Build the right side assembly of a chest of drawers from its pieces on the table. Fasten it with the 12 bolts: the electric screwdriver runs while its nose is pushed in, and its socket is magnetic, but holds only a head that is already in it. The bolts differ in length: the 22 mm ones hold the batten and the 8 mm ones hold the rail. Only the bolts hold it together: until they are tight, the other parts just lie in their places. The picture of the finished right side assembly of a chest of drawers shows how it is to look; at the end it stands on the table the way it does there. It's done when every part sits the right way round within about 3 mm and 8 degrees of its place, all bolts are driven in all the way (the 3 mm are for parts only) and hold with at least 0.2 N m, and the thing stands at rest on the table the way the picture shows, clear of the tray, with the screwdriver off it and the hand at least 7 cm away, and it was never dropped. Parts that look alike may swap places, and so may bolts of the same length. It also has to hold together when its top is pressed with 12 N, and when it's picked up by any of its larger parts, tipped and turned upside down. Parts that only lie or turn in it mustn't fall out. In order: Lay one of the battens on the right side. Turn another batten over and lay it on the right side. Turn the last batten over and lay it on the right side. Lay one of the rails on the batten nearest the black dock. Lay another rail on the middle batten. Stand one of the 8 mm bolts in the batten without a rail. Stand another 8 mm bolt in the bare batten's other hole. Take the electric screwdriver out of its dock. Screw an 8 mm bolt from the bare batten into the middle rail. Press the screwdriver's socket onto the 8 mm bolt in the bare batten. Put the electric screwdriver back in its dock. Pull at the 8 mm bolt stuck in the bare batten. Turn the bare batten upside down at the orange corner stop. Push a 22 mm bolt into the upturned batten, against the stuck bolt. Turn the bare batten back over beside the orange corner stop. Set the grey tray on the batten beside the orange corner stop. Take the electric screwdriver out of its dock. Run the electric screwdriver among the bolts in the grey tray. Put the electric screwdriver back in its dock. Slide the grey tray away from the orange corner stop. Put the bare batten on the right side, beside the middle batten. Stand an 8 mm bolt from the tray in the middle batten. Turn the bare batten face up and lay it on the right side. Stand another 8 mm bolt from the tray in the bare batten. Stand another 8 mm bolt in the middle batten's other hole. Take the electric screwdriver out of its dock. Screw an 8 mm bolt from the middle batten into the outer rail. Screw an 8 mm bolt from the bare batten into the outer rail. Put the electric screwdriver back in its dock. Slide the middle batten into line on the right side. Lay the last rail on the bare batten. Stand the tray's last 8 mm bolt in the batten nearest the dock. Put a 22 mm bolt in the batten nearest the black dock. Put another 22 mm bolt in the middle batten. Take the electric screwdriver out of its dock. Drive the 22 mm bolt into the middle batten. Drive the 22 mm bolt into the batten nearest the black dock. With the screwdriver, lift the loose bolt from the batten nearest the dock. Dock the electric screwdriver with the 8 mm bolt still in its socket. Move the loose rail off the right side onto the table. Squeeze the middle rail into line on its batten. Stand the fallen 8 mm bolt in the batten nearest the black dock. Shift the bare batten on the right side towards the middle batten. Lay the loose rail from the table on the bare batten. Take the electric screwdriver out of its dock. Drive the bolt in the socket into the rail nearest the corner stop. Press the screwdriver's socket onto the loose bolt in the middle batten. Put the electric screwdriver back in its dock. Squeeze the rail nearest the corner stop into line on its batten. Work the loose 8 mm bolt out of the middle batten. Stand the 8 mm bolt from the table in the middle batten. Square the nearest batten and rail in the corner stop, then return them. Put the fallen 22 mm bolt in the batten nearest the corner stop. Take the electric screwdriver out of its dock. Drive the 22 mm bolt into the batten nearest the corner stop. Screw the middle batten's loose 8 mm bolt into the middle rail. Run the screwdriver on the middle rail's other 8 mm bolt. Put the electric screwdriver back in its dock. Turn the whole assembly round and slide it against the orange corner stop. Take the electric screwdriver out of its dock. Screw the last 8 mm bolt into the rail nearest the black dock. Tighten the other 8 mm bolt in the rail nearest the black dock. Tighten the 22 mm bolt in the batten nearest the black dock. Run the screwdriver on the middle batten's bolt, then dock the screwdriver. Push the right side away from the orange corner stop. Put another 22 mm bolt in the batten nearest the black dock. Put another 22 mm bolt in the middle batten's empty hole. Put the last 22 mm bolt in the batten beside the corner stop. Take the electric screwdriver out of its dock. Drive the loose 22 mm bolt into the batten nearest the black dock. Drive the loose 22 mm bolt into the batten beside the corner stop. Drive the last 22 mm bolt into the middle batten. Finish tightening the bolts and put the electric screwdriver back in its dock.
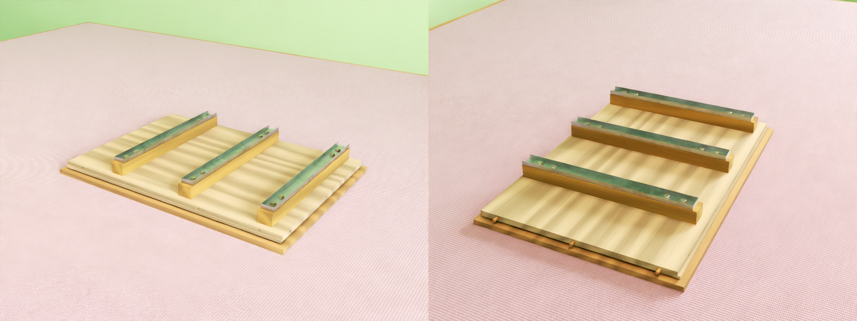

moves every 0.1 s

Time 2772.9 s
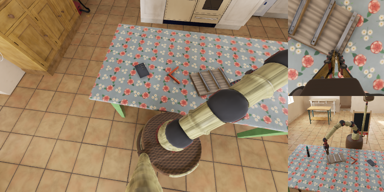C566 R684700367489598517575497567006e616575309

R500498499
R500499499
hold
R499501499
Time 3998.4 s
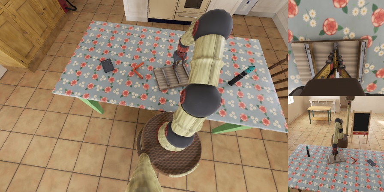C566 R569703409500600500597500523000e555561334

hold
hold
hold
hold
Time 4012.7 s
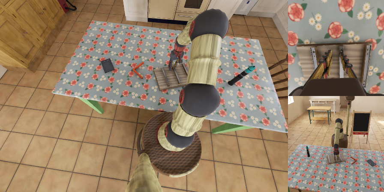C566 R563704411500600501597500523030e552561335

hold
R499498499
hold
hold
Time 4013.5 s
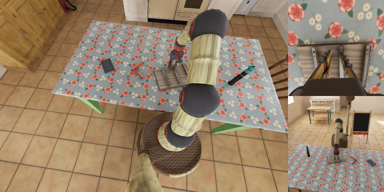C566 R563704411500600501597500523030e552561335

hold
hold
hold
hold
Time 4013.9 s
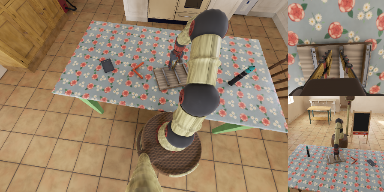C566 R563704411500600501597500523030e552561335

hold
hold
hold
hold
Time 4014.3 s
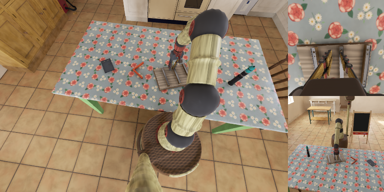C566 R563704411500600501597500523030e552561335

hold
hold
hold
hold
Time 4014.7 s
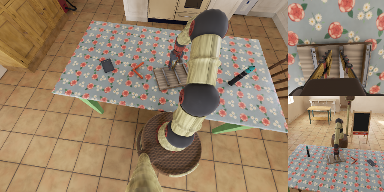C566 R563704411500600501597500523030e552561335

hold
hold
hold
hold
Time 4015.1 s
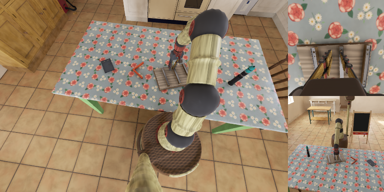C566 R563704411500600501597500523030e552561335

hold
hold
hold
hold
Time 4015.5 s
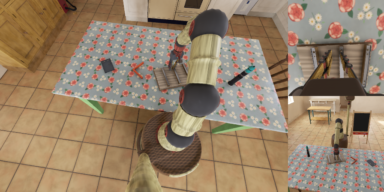C566 R563704411500600501597500523030e552561335

hold
hold
hold
hold
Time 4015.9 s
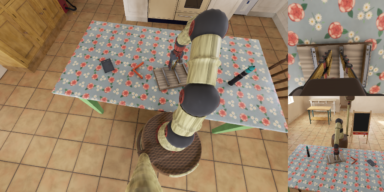C566 R563704411500600501597500523030e552561335

hold
hold
hold
hold
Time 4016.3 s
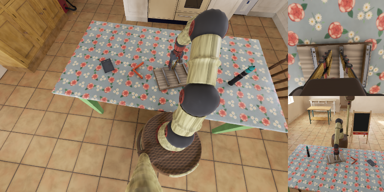C566 R563704411500600501597500523030e552561335

hold
hold
hold
hold
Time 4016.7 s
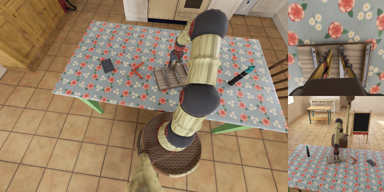C566 R563704411500600501597500523030e552561335

hold
hold
hold
hold
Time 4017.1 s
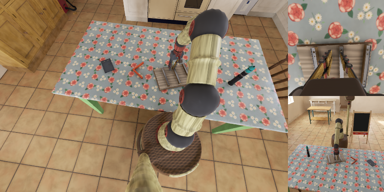C566 R563704411500600501597500523030e552561335

hold
hold
hold
hold
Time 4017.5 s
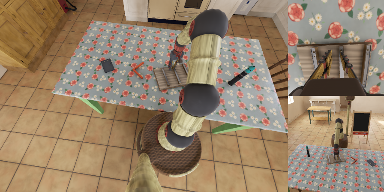C566 R563704411500600501597500523030e552561335

hold
hold
hold
hold
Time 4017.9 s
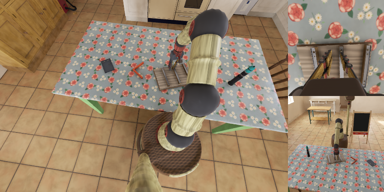C566 R563704411500600501597500523030e552561335

hold
hold
hold
hold
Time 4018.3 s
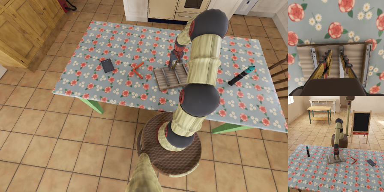C566 R563704411500600501597500523030e552561335

hold
hold
hold
hold
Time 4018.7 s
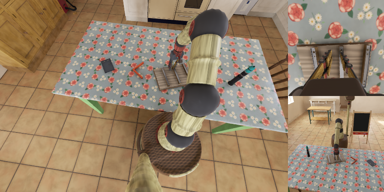C566 R563704411500600501597500523030e552561335

hold
hold
R499498498
hold
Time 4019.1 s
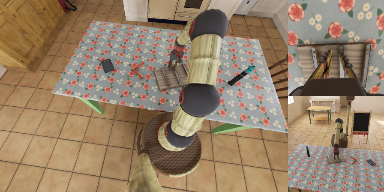C566 R563704411500600501597500523030e552561335

hold
hold
hold
hold
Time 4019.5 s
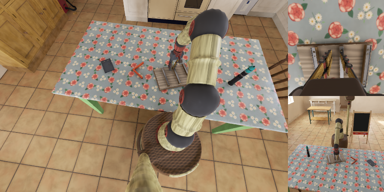C566 R563704411500600501597500523030e552561335

hold
hold
hold
hold
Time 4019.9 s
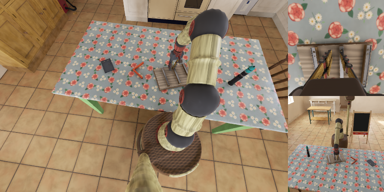C566 R563704411500600501597500523030e552561335

hold
hold
hold
hold
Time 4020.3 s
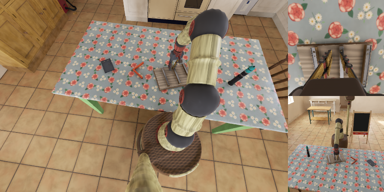C566 R563704411500600501597500523030e552561335

hold
hold
hold
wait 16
R499499498
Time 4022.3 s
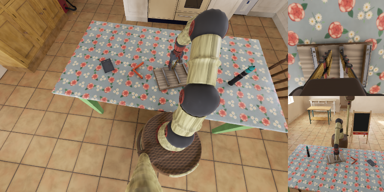C566 R563704411500600501597500523030e552561335

hold
hold
R500498499
hold
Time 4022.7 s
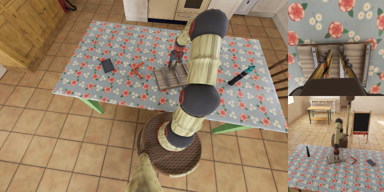C566 R563704411500600501597500523030e552561335

hold
hold
hold
hold
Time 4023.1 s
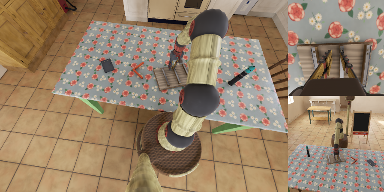C566 R563704411500600501597500523030e552561335

hold
hold
hold
hold
